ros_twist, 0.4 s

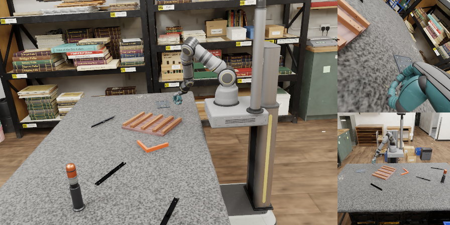R 333 -317 64, -2 -2 -100, 67 -74 0, 0, tips 15 33 90, 16 44 92, 5 37 58. Base. Camera 391 1571 743, 0 -93 -36, -100 2 -6

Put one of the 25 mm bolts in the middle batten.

twist: {linear: {x: 0.032, y: -0.087, z: 0.004}, angular: {x: -0.46, y: 0.43, z: 0.22}}
gripper: {position: 0.000}
thumb: {thumb_x: 0.000, thumb_y: 0.000, thumb_z: 0.000}
index: {index_x: 0.000, index_y: 0.000, index_z: 0.000}
middle: {middle_x: 0.000, middle_y: 0.000, middle_z: 0.000}
cmd_vel: {linear: {x: 0.000, y: 0.000}, angular: {z: 0.000}}
